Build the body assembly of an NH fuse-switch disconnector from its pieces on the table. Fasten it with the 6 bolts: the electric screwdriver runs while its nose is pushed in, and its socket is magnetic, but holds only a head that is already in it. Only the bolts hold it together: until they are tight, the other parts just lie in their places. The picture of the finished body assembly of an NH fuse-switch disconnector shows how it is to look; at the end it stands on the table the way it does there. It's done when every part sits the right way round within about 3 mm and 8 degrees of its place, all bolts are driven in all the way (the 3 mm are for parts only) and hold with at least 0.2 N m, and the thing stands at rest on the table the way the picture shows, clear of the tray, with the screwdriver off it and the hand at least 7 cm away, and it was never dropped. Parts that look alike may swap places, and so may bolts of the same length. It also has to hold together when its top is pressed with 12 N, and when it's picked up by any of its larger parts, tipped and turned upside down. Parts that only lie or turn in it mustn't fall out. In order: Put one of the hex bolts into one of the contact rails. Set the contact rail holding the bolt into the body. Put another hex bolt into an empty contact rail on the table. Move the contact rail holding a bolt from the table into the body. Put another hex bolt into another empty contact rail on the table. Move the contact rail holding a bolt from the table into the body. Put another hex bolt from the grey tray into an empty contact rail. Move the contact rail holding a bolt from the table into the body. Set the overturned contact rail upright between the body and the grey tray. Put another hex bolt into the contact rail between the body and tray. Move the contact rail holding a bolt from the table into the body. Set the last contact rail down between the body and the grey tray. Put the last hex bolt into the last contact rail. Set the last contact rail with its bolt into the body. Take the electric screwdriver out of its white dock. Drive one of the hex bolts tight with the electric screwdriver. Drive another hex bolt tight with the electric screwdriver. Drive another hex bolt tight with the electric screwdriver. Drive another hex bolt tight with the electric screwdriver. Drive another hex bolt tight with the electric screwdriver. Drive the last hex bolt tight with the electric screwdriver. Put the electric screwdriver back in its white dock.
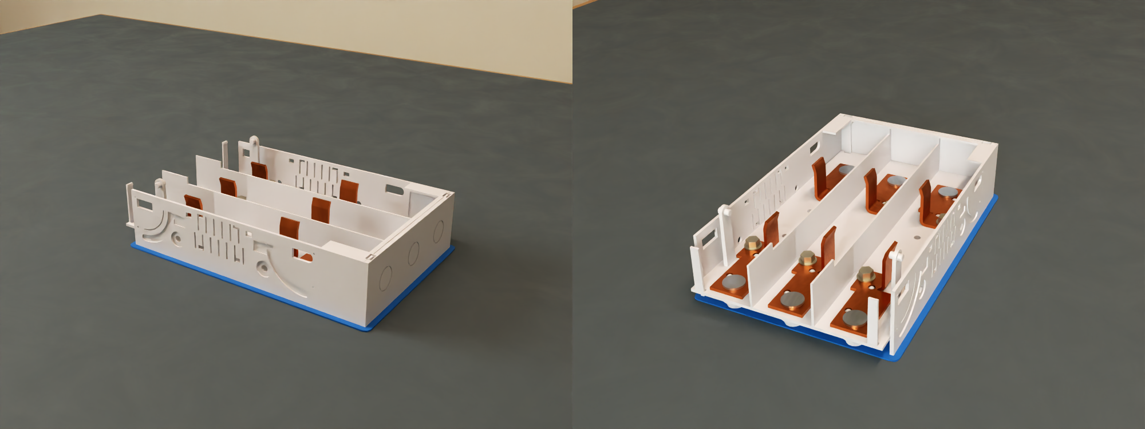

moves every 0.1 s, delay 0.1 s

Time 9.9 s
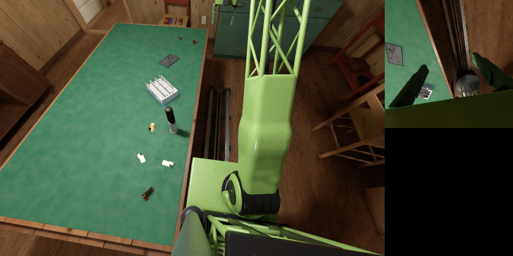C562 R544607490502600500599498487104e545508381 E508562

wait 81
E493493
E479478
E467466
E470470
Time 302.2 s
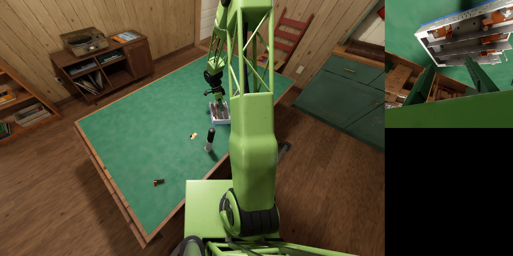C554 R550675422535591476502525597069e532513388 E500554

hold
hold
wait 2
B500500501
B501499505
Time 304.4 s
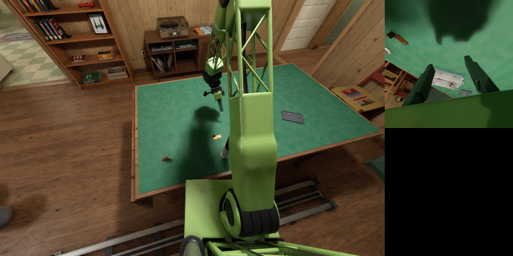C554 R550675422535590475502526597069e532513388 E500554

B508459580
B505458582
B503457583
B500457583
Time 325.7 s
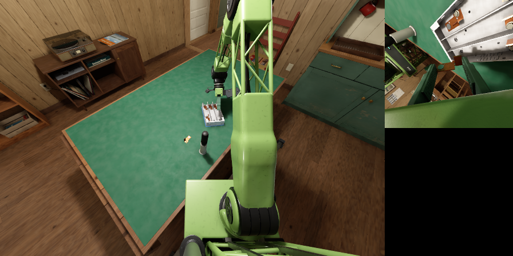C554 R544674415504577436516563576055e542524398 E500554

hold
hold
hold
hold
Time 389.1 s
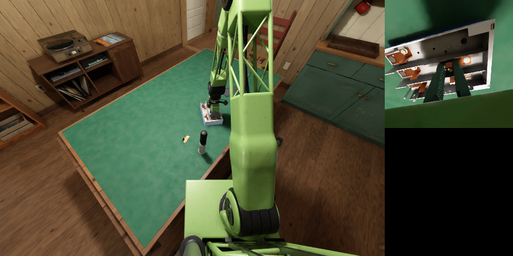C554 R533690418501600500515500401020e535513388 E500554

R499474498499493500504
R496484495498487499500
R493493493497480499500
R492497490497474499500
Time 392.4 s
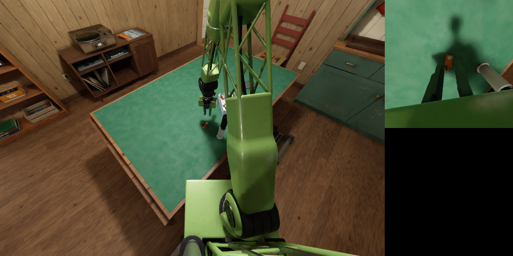C554 R525680407508599490595490472024e525507380 E500554

hold
hold
hold
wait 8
R500500499500497500500
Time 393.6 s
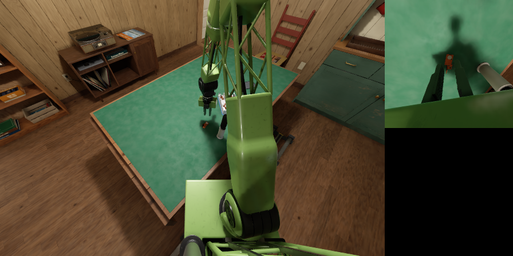C554 R525680407508599490595490472024e525507380 E500554

R499500497499493500500
R497500495498487500500
R495500493497481500500
R494500492495476501500
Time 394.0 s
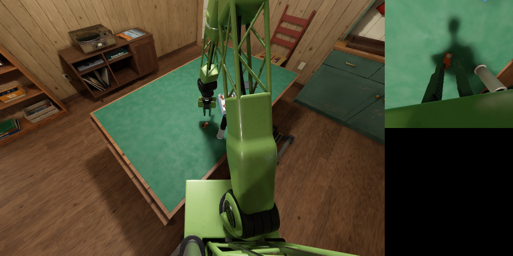C554 R523680405510599489599489491024e523506380 E500554

R495500491494473501500
R495500490495471501500
R493500489495471501500
R493503488494471501500
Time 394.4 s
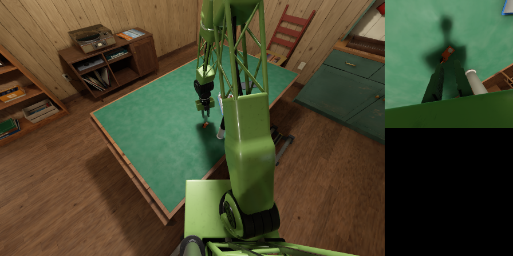C554 R521680401514598486593492535024e519507379 E500554

R494507488493472501500
R495509490494475501500
R495509492495479501500
R497508495497486500500
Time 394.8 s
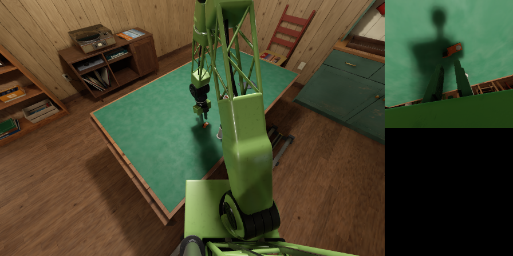C554 R518683397518597484573498569024e513510381 E500554

R498505498498492500500
R499502499499496501500
hold
R500500500500500500500
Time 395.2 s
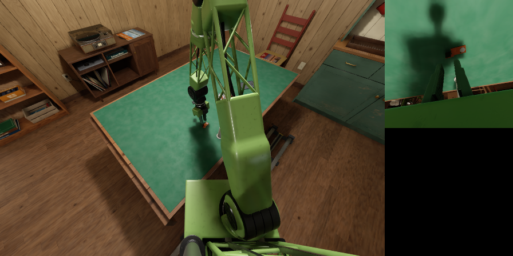C554 R518685397519597483567499574024e512511382 E500554

hold
hold
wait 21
R500503500
R500514500
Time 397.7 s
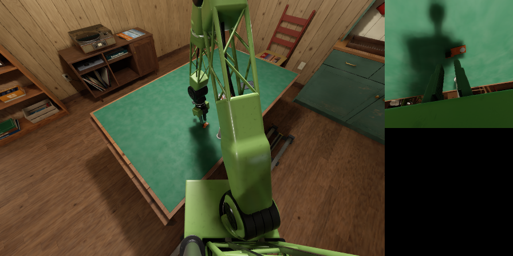C554 R518685397519597483567499574024e512511382 E500554

R500523500
R500519500
R500510500
R500507500
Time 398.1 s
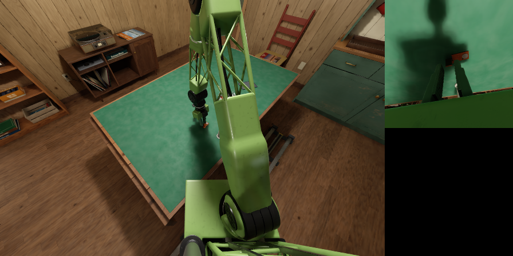C554 R518692397519597483567499574024e510518388 E500554

R500508500
hold
R500501500
hold
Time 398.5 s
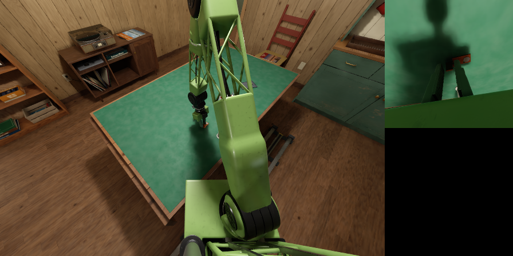C554 R518695397519597483567499574024e510519389 E500554

hold
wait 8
R500500500500500500476
hold
hold
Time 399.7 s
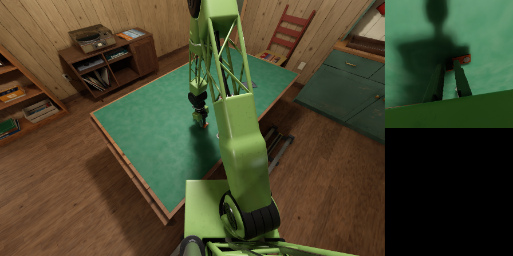C554 R518695397519597483567499574014e510519389 E500554

hold
hold
hold
hold
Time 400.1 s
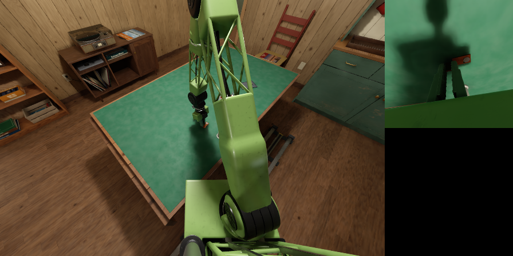C554 R518695397519597483567499574013e510519389 E500554

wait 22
R500497500
R500492500
R500485500
R500479500
R500474499500500499500
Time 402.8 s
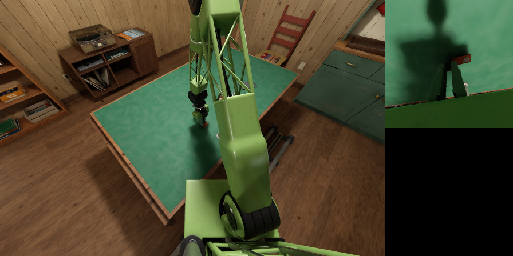C554 R518690397519597483567499574013e511514385 E500554

R500470499
R500470499
R500471500
R500477500
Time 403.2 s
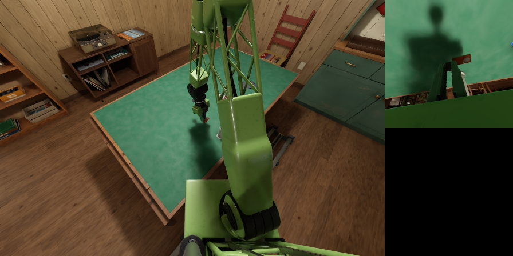C554 R518677396520597484567499574013e514504374 E500554

R500484500
R500492500
hold
hold
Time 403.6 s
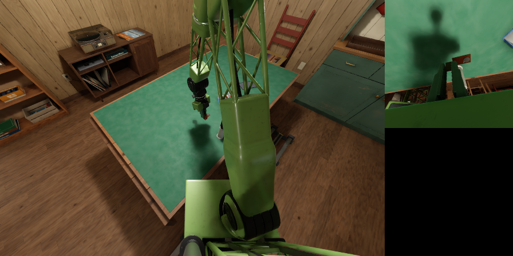C554 R518671396520597483567499574013e515500371 E500554

R500500501500500501500
hold
hold
hold
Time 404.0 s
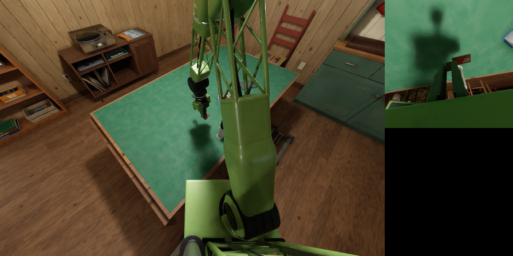C554 R518671396519597483567499574013e515500371 E500554

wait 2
B502498498
B509491492
B520481482
B530471472
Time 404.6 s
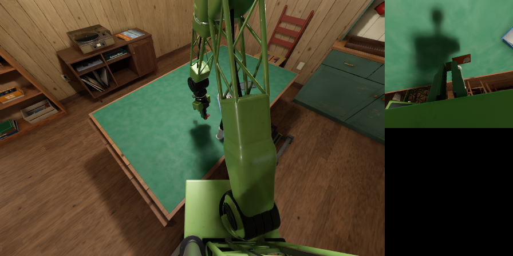C554 R518671397520597484567499574013e518500373 E500554

B536465466
B540465465
B539468467
B533473471
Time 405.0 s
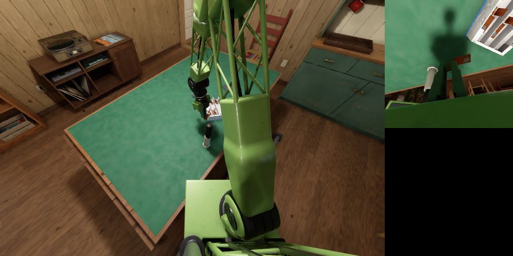C554 R518671396519597483567499574013e519500373 E500554

B523482479
B511492490
hold
hold
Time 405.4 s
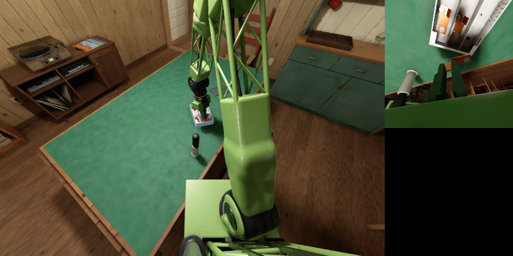C554 R518671396519597483567500574013e515500370 E500554

hold
hold
hold
hold
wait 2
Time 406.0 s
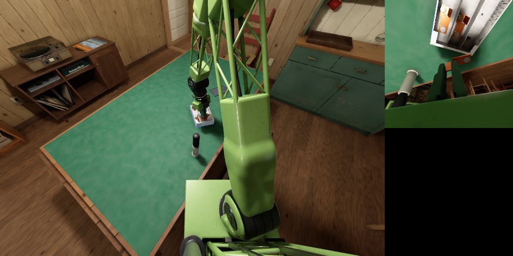C554 R518671396519597483567499574013e515500371 E500554

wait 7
R501500502500502500500
R503500506501506500500
R506500514501512500500
R509500522502519500500
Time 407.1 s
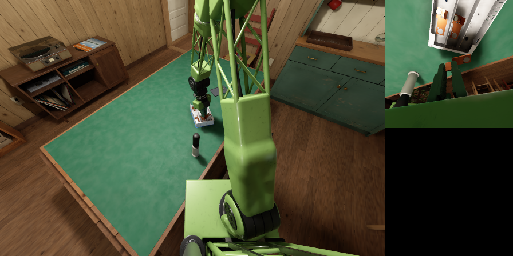C554 R519671400518597483574498567013e517501372 E500554

R512500529503525500500
R515499533503529500500
R517499536503531500500
R517500536502531500500
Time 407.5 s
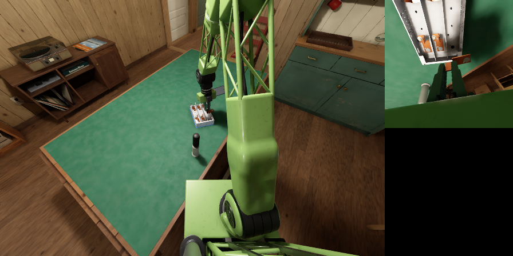C554 R526670413510598480596496529013e527504378 E500554

R516500536502531500500
R515501536502531501500
R515503536502531501500
R516506536501531501500
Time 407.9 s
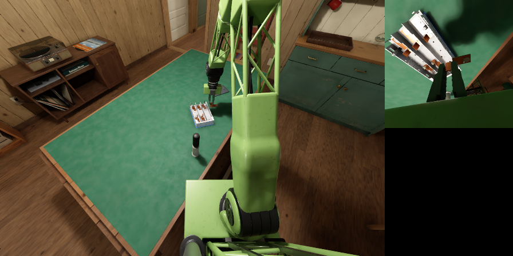C554 R533671429499598481598497481013e537509384 E500554

R516513535500531502500
R516520536501531502500
R516527537501531502500
R516531538500530503500
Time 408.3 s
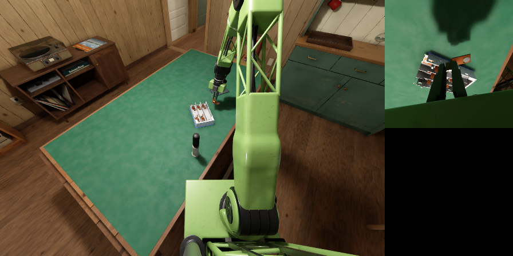C554 R540679445488598484578499437013e547519394 E500554

R514531536500528503500
R512527532500525503500
R508519524500519502500
R506513515500512502500
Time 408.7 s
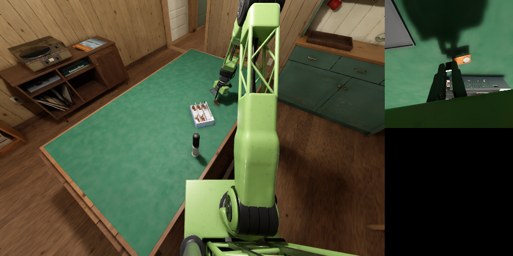C554 R545691458478597489549501413013e554532404 E500554

R502506507500507501500
hold
hold
R500500500
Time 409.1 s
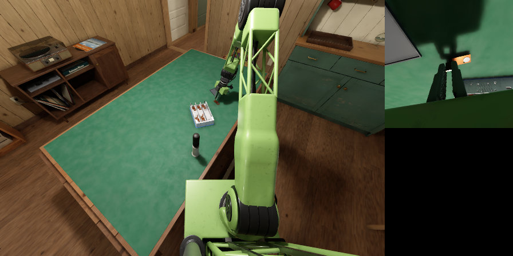C554 R546693460477597491543502410013e556534405 E500554

hold
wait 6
R500502500
R499503500
R499504500
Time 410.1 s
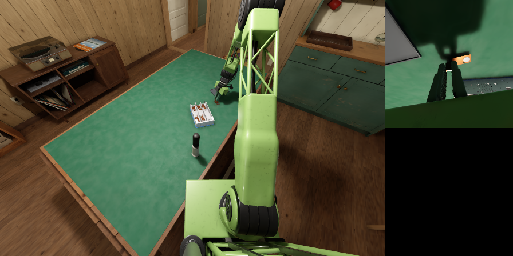C554 R545693460477597490543501410013e555534405 E500554

R499504500
R499504500
R499504500
hold
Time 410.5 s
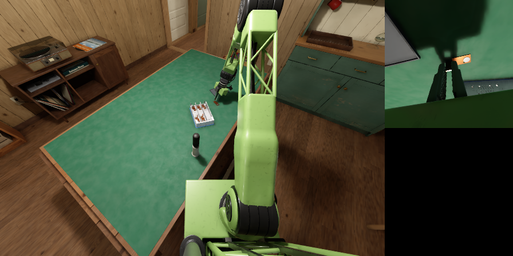C554 R545695460477597490544501410013e555536406 E500554

R500503500
R500500500
hold
hold
hold
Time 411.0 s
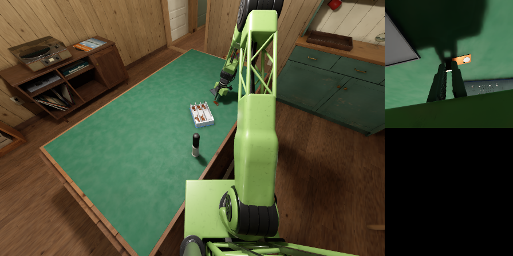C554 R545695460477597490544501410013e555536406 E500554

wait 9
R500500500500500500515
R500500499500500500511
hold
hold
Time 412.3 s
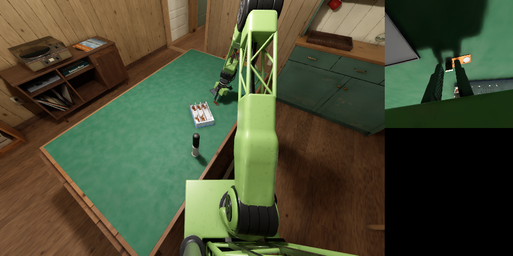C554 R545695460477597490544501410023e555535406 E500554

hold
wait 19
R500499500
R500496500
R500492500
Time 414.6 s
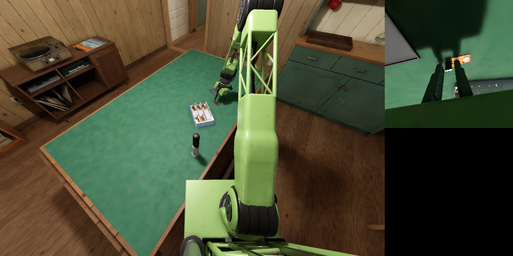C554 R545694460477597490544501410024e555535406 E500554

R499484500
R499477500
R499477500
R499482501
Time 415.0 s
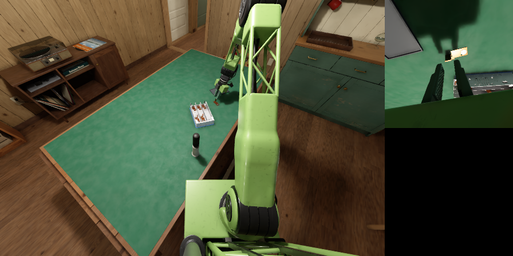C554 R545685460477597491543502410024e555529402 E500554

R499490500
hold
hold
R500500500500500500497
R500499500
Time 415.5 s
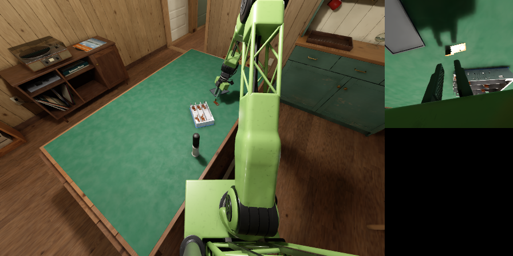C554 R544683460477597490544501410024e554527400 E500554

hold
hold
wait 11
B494504497
B482512492
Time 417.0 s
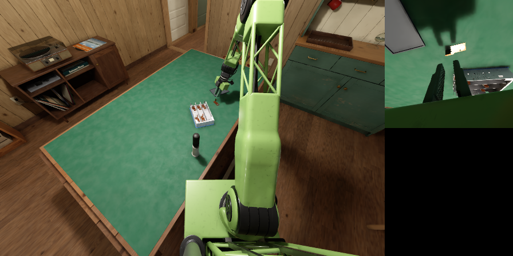C554 R544683460477597490544501410021e554527399 E500554

R500498499 B469521487
B460528484
B456530482
B457528482
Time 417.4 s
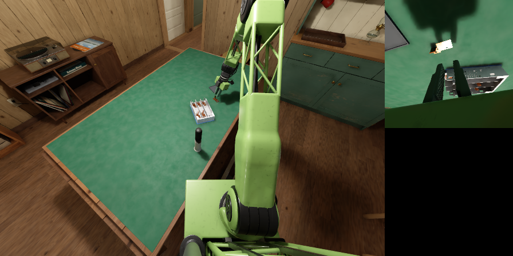C554 R545682460477597490544501410021e554527397 E500554

B462524484
B472517488
B485509494
hold
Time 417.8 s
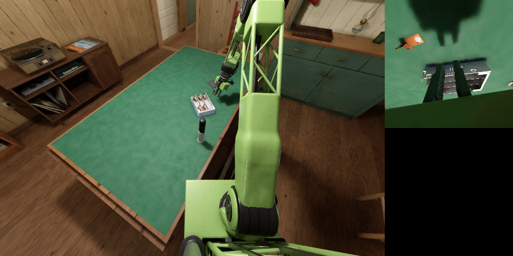C554 R545682460477597491544502410021e555527400 E500554

hold
hold
hold
hold
